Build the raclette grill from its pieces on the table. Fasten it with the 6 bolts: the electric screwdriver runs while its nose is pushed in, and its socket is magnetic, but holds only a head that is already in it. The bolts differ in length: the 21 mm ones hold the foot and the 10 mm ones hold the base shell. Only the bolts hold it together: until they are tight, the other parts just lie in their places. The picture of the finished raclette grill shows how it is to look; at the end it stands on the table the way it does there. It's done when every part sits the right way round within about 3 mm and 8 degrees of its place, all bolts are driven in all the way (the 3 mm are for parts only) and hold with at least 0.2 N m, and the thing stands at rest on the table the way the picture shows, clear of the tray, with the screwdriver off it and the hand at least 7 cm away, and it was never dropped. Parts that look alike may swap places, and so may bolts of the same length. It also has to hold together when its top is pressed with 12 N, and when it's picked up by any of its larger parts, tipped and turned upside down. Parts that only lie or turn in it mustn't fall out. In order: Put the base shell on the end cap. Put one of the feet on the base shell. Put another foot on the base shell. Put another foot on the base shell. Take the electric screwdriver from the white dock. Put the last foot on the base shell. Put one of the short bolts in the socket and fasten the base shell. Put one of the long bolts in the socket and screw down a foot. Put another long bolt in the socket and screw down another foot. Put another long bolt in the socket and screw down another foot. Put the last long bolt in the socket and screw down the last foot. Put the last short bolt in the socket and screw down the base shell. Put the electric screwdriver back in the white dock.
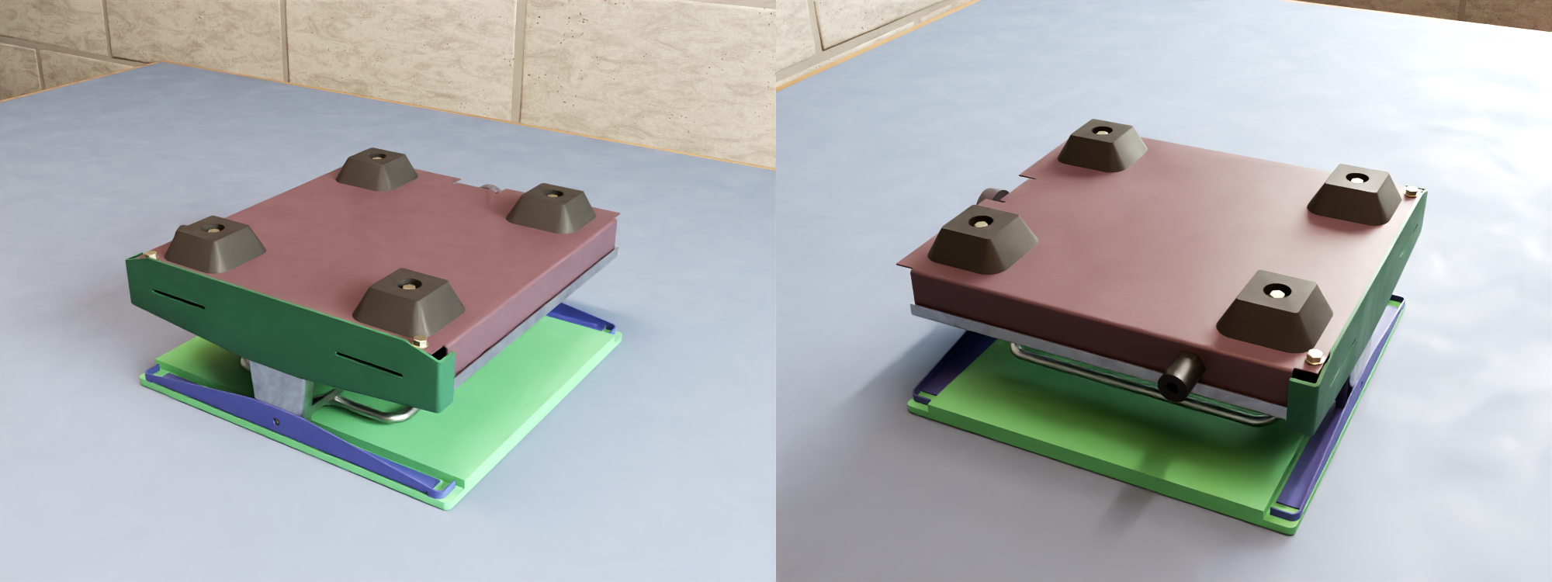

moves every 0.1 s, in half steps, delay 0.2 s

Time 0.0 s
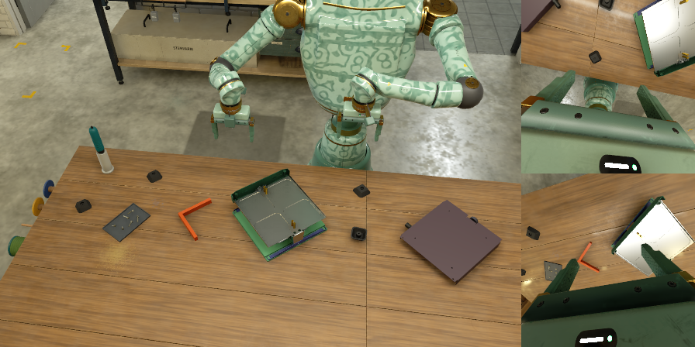C546 R465772553501600499599499485110e454746617 L567765542500600502401500514110e639715534

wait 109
L502502500500498500460
L510512493500494500460
L521526484500490500460
L538548475500482500475
R502498502 L550564466500476500500
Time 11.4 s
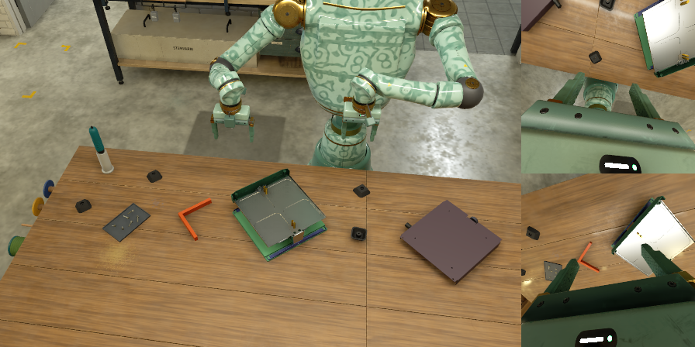C546 R465772553501600499599499485110e454746617 L568766542500600502401500512070e640716534

L557570458500472500500
L557568454500472500500e552546528
L557566456500472500500
L557566458498472500500
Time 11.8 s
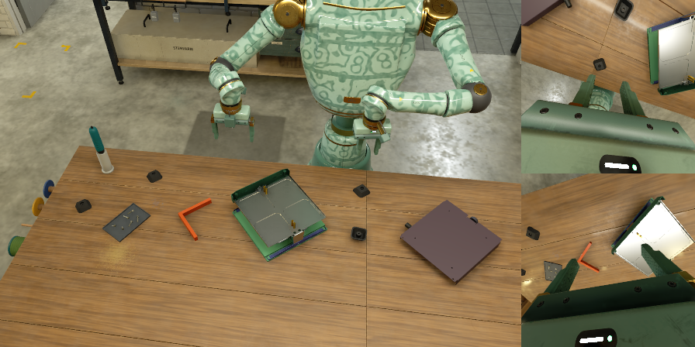C546 R465772553501600499599499485110e454746617 L577778535500600502400500496045e649723538

L557566456498472500500
L559568454498472500500
L559572454498472500500
L553572458498472500500
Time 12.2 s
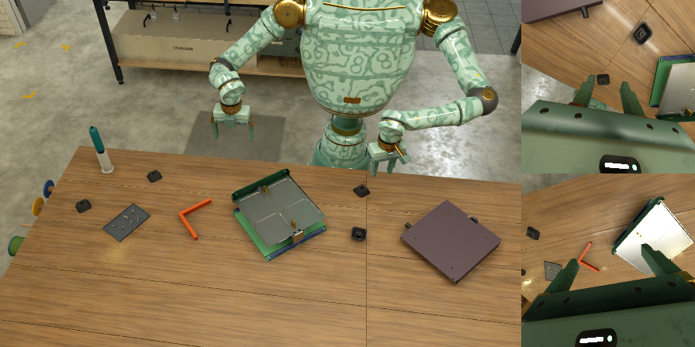C546 R465772553501600499599499485110e454746617 L589793525500600502403500476045e658731544

L555574458500472500500
L555572456500472500500
L557572454498472500500
L553574456498474500500
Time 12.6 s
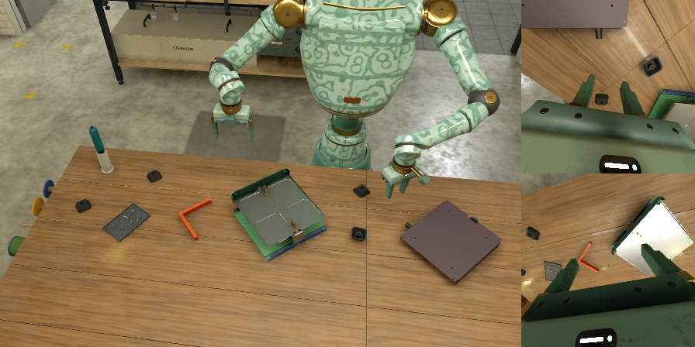C546 R465772553501600499599499485110e454746617 L601809515500600502410501456045e663737549

L542570467498480502500
L529564480498486502500
L515546489498492500500
L504528498
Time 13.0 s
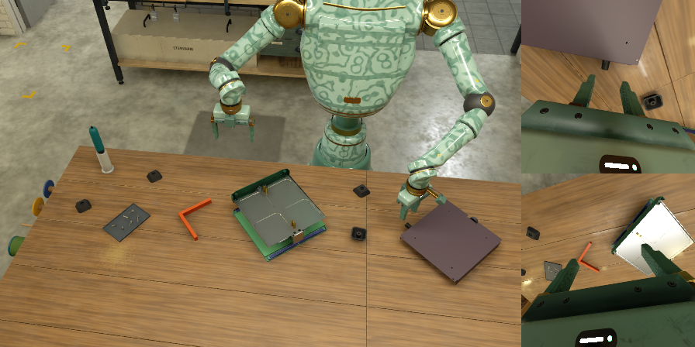C546 R465772553501600499599499485110e454746617 L612825507499600502420501440045e661742552

L498510500
hold
L498500500
hold
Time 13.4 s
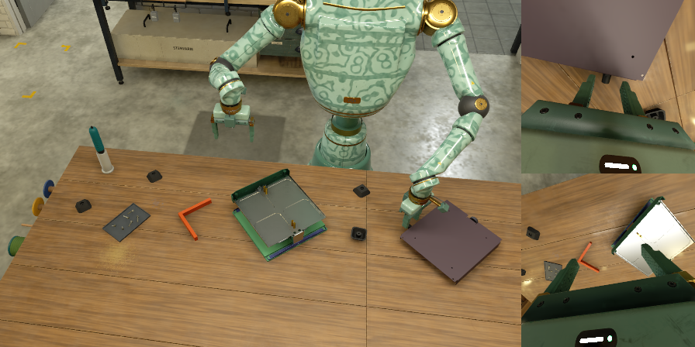C546 R465772553501600499599499485110e454746617 L615832505499600502422500437045e659745553

hold
hold
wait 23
L500500502500500500490
L502502504500502500500
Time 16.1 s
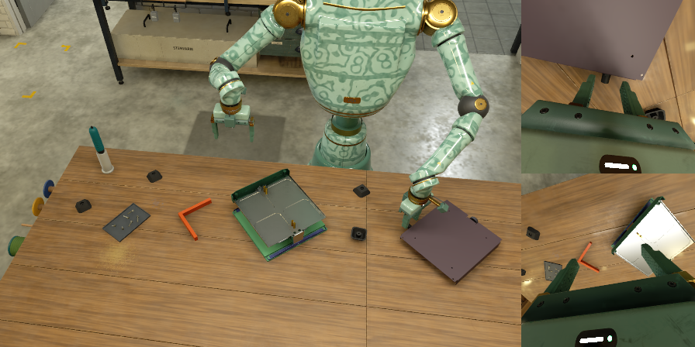C546 R465772553501600499599499485110e454746617 L614832505499600501422500437045e658745553

L503508508
L500516506
L498522504
L500524502
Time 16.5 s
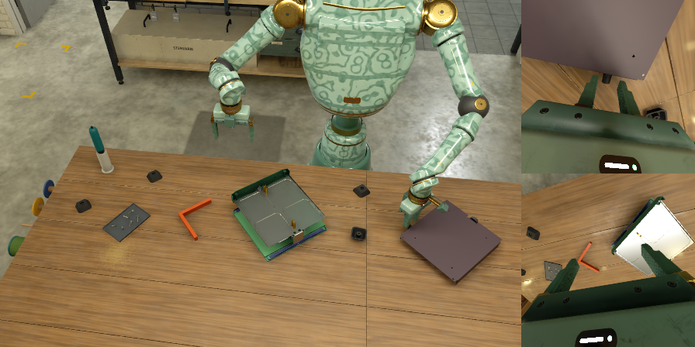C546 R465772553501600499599499485110e454746617 L615833506499600501421500438035e659745554

L502524500
L502520500
L502514500
L500506500498500500500
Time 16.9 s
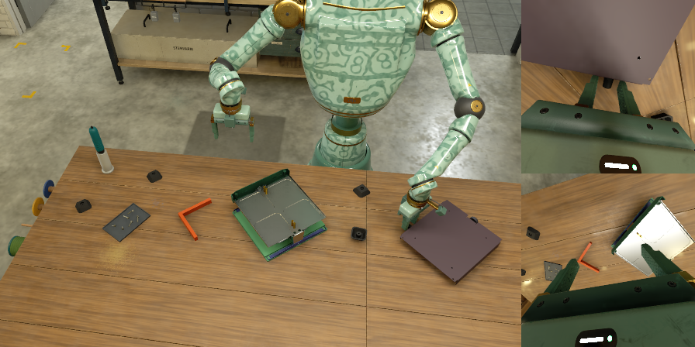C546 R465772553501600499599499485110e454746617 L615838506499600501421500438035e656747554

L500500500
hold
L502500500500500500465
hold
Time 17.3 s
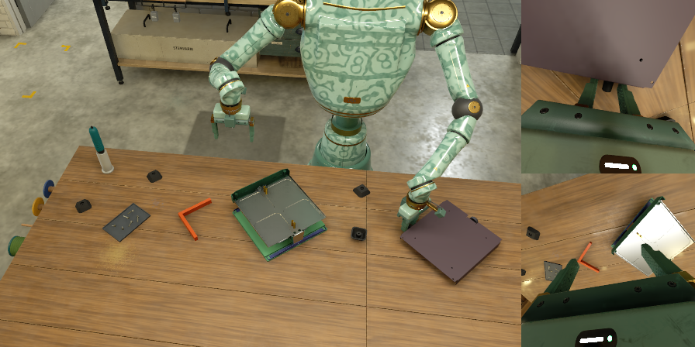C546 R465772553501600499599499485110e454746617 L615840506499600501421500438035e655748555

hold
hold
L500498500
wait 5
L499498508500504500500
L496498520500510500500
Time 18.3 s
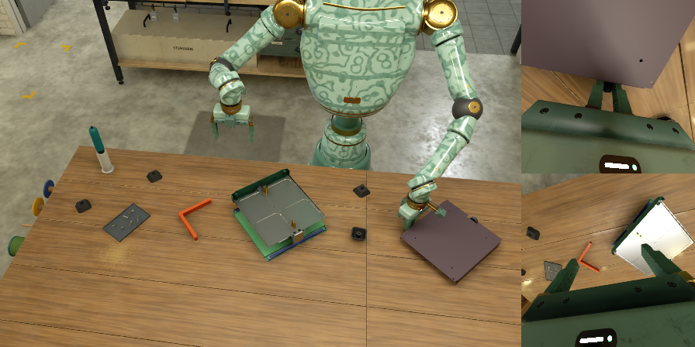C546 R465772553501600499599499485110e454746617 L615840506499600501421500438017e655748555

L493498541500518500500
L492498559500526500500
L493498571500530500500
L495500573502530502500
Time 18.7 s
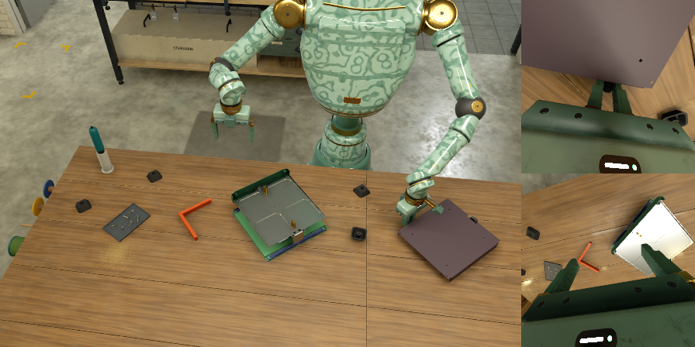C546 R465772553501600499599499485110e454746617 L614840512499600500416500446017e658748556

L499500572502530502500
L508500574502530500500
L511498573502530500500
L513498569502530500500
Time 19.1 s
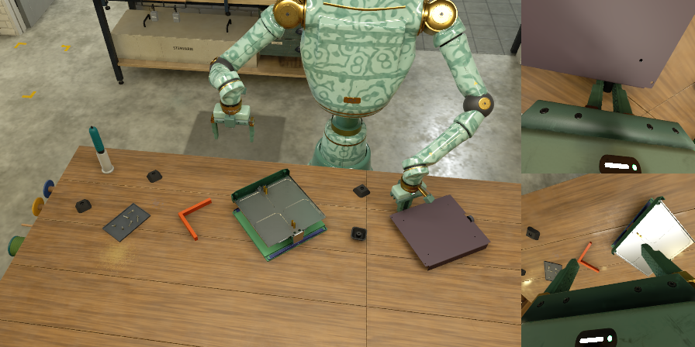C546 R465772553501600499599499485110e454746617 L614840527499600500405499467017e666749561

L515498569500528500500
L517498569500530500500e534488520
L521500567502530500500
L525500562502528500500
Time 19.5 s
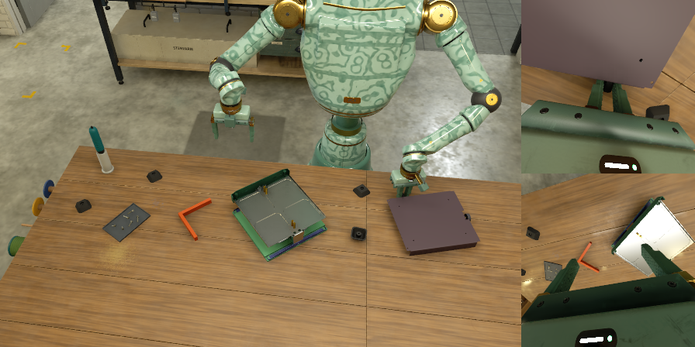C546 R465772553501600499599499485110e454746617 L617839542500600500401500490017e674748567

L524500548502522500500
L519498535500516500500
L511498519500510500500
L505498508500502500516
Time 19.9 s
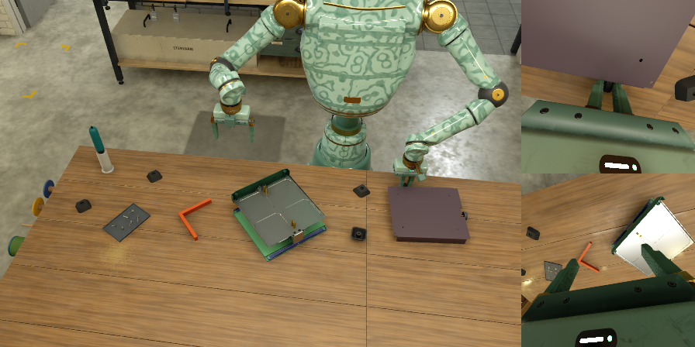C546 R465772553501600499599499485110e454746617 L622840553500600501400500510017e680746571

L500498502
hold
hold
hold
hold
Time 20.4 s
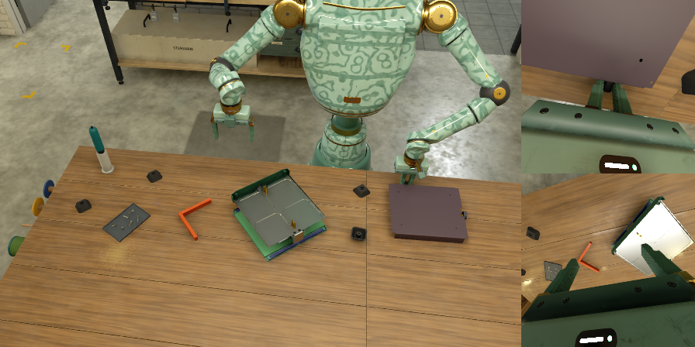C546 R465772553501600499599499485110e454746617 L623840555500600501401500512017e682745572

hold
hold
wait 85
L500490502
L502476504
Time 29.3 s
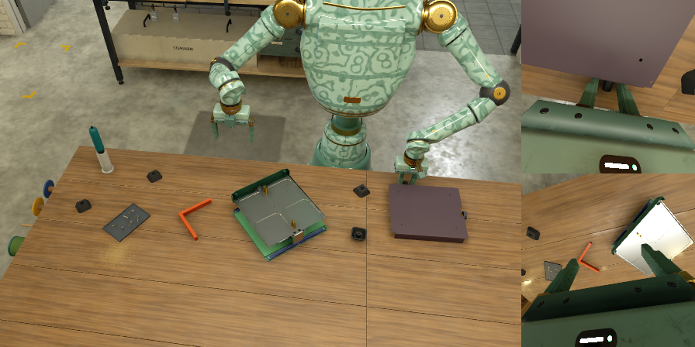C546 R465772553501600499599499485110e454746617 L623839555500600501401500512033e682745572

L502456506
L504438506
L502420504
L502408502
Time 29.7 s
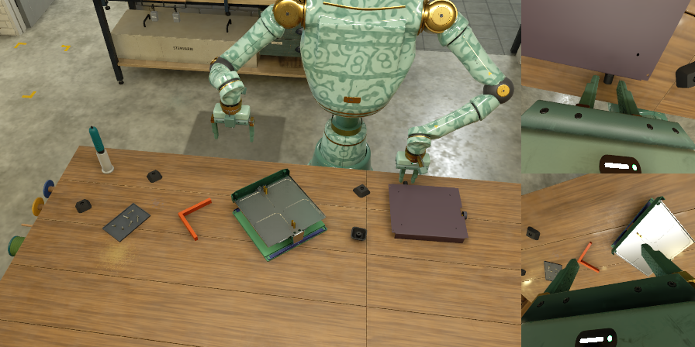C546 R465772553501600499599499485110e454746617 L623833556500600501401500512033e684743572

L500406500
L500412502
L502430502
L502452500
